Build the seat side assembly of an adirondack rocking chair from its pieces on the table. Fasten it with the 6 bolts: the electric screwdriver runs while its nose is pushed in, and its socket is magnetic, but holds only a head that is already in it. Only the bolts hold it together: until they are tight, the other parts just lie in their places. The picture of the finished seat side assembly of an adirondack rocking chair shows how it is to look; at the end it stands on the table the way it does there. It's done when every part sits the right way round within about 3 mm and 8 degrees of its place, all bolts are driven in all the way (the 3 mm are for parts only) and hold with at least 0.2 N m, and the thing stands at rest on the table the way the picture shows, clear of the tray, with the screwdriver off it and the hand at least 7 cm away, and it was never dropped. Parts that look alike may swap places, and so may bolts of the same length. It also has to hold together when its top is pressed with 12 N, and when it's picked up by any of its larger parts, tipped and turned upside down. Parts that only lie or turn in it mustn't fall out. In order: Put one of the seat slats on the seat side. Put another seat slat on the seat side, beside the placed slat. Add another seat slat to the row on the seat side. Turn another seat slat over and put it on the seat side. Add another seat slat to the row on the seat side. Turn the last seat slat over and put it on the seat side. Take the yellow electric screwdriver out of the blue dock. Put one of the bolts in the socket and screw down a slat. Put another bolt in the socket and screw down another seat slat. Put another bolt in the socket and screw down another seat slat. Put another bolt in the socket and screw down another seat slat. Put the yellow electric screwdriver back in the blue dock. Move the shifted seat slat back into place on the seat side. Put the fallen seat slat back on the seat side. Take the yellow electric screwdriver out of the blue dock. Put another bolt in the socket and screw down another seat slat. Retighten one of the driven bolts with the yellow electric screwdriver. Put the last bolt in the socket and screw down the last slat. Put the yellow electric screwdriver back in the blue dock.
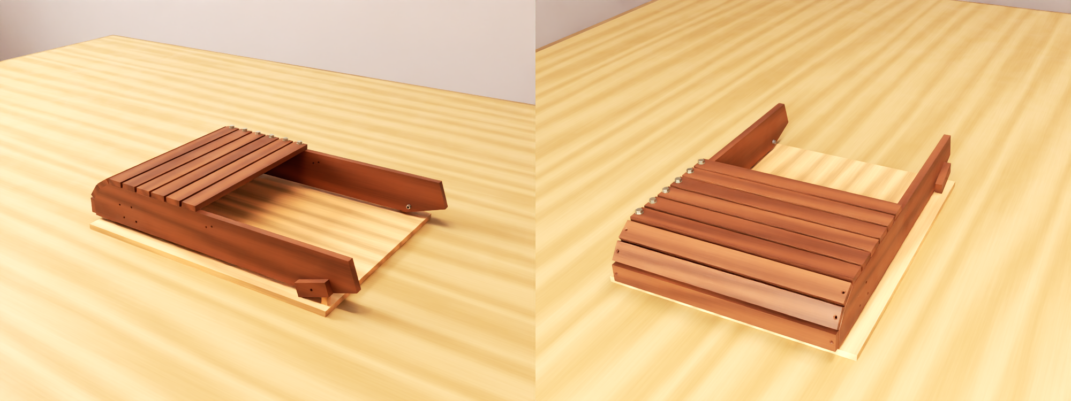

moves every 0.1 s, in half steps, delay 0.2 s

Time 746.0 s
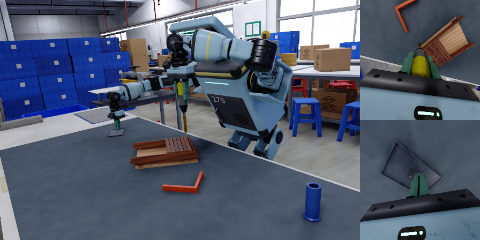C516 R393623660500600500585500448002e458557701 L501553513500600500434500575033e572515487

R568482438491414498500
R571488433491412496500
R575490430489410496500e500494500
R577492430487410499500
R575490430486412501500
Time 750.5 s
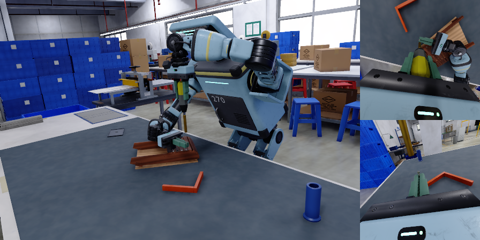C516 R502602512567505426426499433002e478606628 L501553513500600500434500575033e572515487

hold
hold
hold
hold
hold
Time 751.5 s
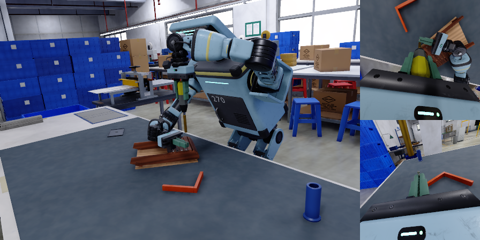C516 R502602512567505426426499433002e478606628 L501553513500600500434500575033e572515487

hold
hold
hold
hold
hold
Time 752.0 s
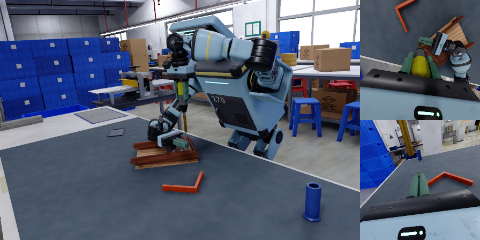C516 R502602512567505426426499433002e478606628 L501553513500600500434500575033e572515487

hold
hold
hold
hold
hold
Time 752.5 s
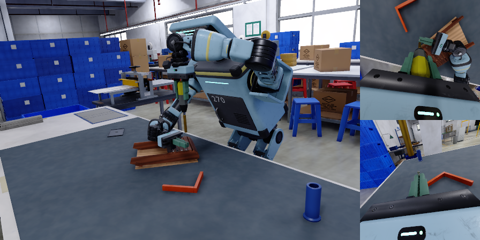C516 R502602512567505426426499433002e478606628 L501553513500600500434500575033e572515487

hold
hold
hold
hold
hold
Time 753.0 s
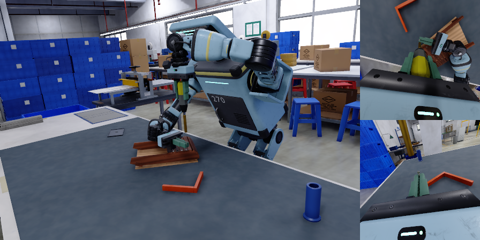C516 R502602512567505426426499433002e478606628 L501553513500600500434500575033e572515487

hold
hold
hold
hold
hold
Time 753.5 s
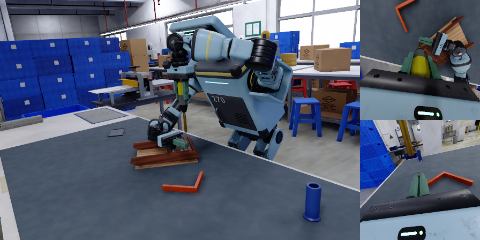C516 R502602512567505426426499433002e478606628 L501553513500600500434500575033e572515487

hold
hold
hold
hold
hold
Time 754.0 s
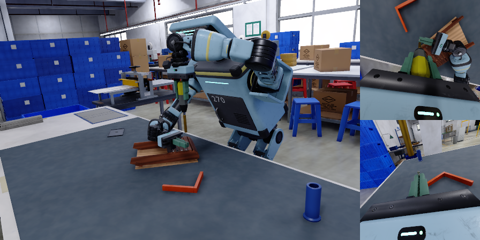C516 R502602512567505426426499433002e478606628 L501553513500600500434500575033e572515487

hold
hold
hold
hold
hold
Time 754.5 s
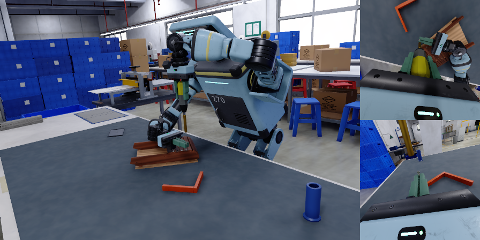C516 R502602512567505426426499433002e478606628 L501553513500600500434500575033e572515487

hold
hold
hold
hold
hold
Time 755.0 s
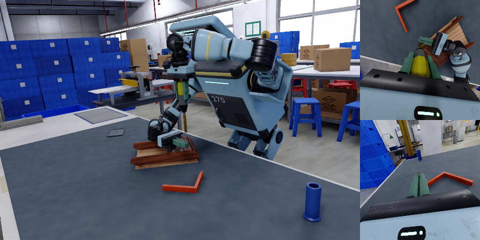C516 R502602512567505426426499433002e478606628 L501553513500600500434500575033e572515487

hold
hold
hold
hold
hold
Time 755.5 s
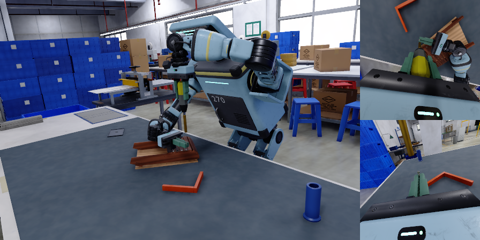C516 R502602512567505426426499433002e478606628 L501553513500600500434500575033e572515487

hold
hold
hold
hold
hold
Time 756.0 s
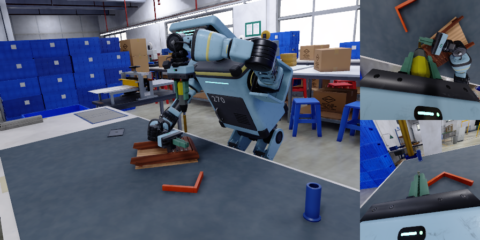C516 R502602512567505426426499433002e478606628 L501553513500600500434500575033e572515487

hold
hold
hold
hold
hold
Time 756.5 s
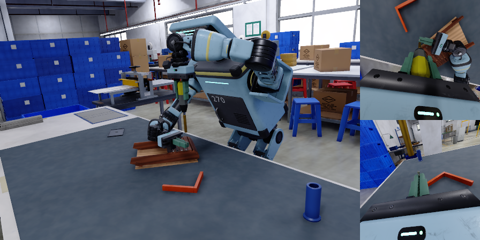C516 R502602512567505426426499433002e478606628 L501553513500600500434500575033e572515487

hold
hold
hold
hold
hold
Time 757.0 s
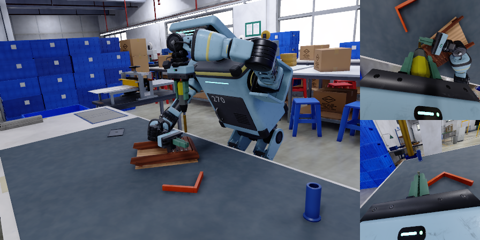C516 R502602512567505426426499433002e478606628 L501553513500600500434500575033e572515487

hold
hold
hold
hold
hold
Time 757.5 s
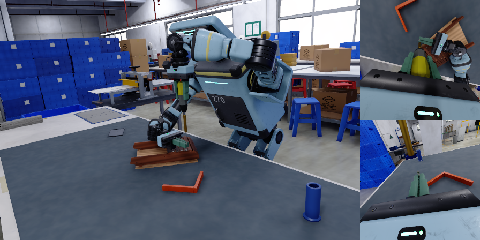C516 R502602512567505426426499433002e478606628 L501553513500600500434500575033e572515487

hold
hold
hold
hold
hold
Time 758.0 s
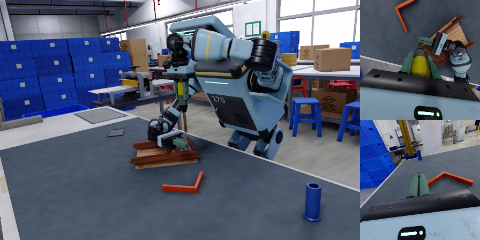C516 R502602512567505426426499433002e478606628 L501553513500600500434500575033e572515487

hold
hold
hold
hold
hold
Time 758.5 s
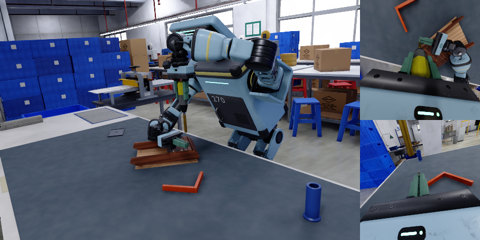C516 R502602512567505426426499433002e478606628 L501553513500600500434500575033e572515487

hold
hold
hold
L497498497
L495498495
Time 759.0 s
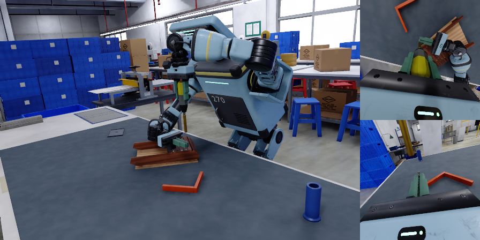C516 R502602512567505426426499433002e478606628 L501553513500600500434500575033e572515487

L495500495
L497500497
L499500496
hold
hold
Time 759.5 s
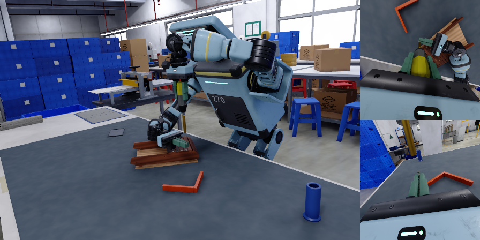C516 R502602512567505426426499433002e478606628 L500553512500600500433500575033e572515487

hold
hold
hold
hold
hold
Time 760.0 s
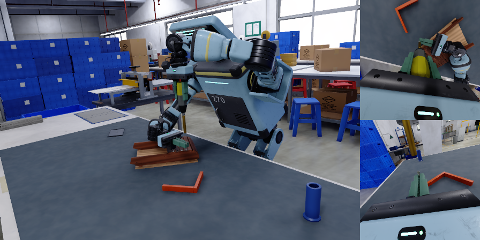C516 R502602512567505426426499433002e478606628 L500553512500600500434500575033e572515487

hold
hold
hold
hold
hold
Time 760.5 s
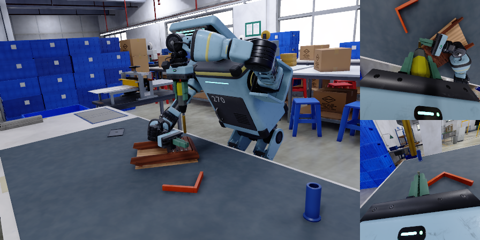C516 R502602512567505426426499433002e478606628 L500553512500600500434500575033e572515487

hold
hold
hold
hold
hold
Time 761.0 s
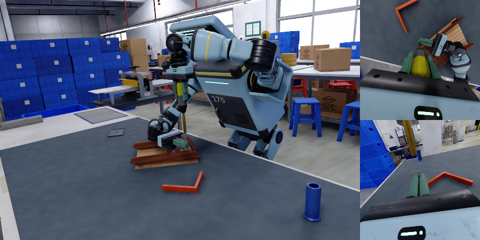C516 R502602512567505426426499433002e478606628 L500553512500600500434500575033e572515487

hold
hold
L500500500
L500510502
L502520502
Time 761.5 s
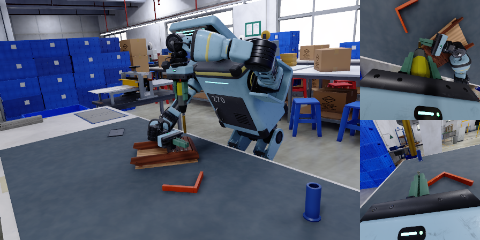C516 R502602512567505426426499433002e478606628 L500553512500600500434500575033e572515487

L504528499
L502528500
L502524500
L502516498
L502510498
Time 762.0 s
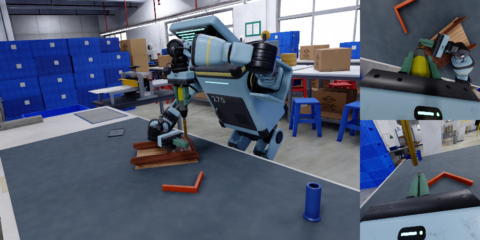C516 R502602512567505426426499433002e478606628 L501559512500600500434500575033e572518486

L500506498
L500504498
L500504500
L500504500
L500506498
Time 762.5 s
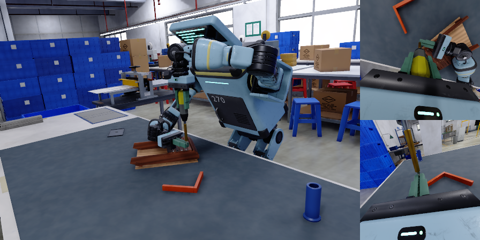C516 R502602512567505426426499433002e478606628 L501562512500600500434500575033e573519485

R500500500 L500512498
L500516498
R498498500498500498507 L500516500
L498514500
R500498500500500498500
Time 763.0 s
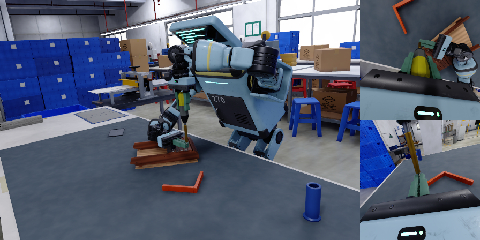C516 R503603512567506426426499433003e478606628 L501564512500600500434500575033e573520485

hold
L498500500
L500494500e503492503
Re495500503 L500496500
hold
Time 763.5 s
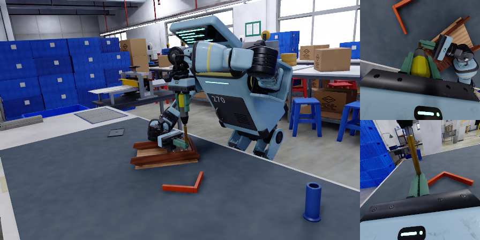C516 R502602512567506426426499433002e478606628 L501564512500600499433500575033e573520485

hold
hold
hold
hold
hold
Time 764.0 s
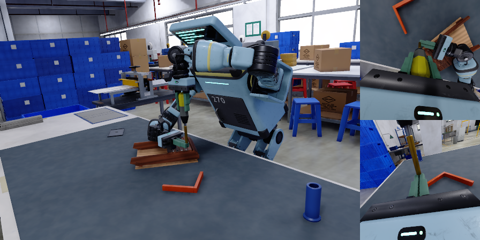C516 R503602512567505426426499433002e477606628 L501564511500600499433500575033e573519485

hold
hold
hold
hold
hold
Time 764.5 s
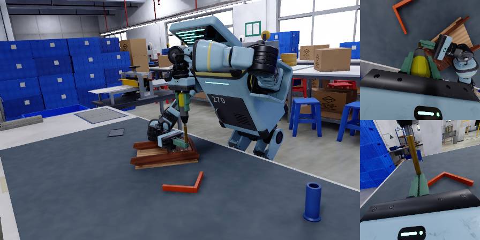C516 R503602512567505426426499433002e477606628 L501564511500600499434500575033e573519485

hold
hold
hold
hold
hold
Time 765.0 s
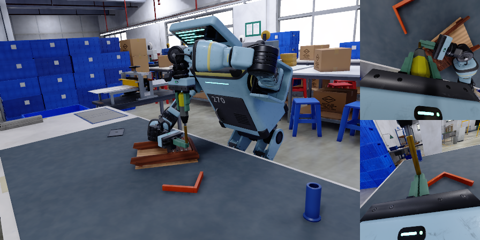C516 R503602512567505426426499433002e477606628 L501564511500600499434500575033e573519485

hold
R498502502500500500515
R498502502500500500510
hold
R498502500
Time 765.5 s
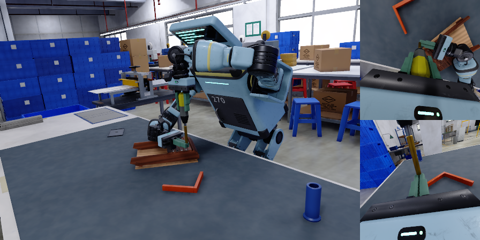C516 R503602512567505426426499433011e477606629 L501564511500600499434500575033e573519485

hold
R493500506 L500492500
R488500513 L500486500
R480498523 L498476500
R476496530 L498470500
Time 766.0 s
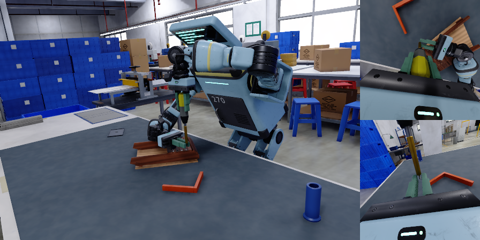C516 R502602512567505426426499433012e477606629 L501564511500600500434500575033e573519485

R478498529 L500478510
R483498526502498502503 L504492526
R491502543506494507500 L508516547
R500504566509490514497 L511538567
R510510586515484521500 L512548573
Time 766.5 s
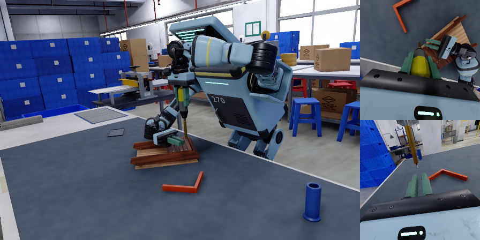C516 R497602519567506426426500433014e474606635 L501559514500600500434500575033e572517486

R517514597518480525497 L512546567
R518516601518476525500 L507542543e484506503
R520518602517474523500 L504536520
R518516601517474521500 L501520504
R515516599516472519497
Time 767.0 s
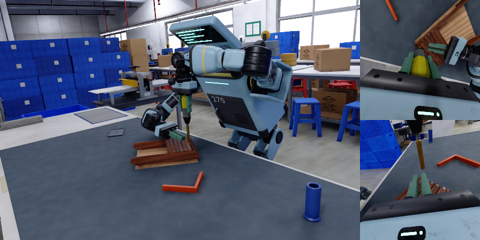C516 R499605542574529439437496422008e464599652 L504571530500600499434500575033e568520487

R513512589516472515500
R512514573513476512506
R508516545508484508500
R504518520
R501512506
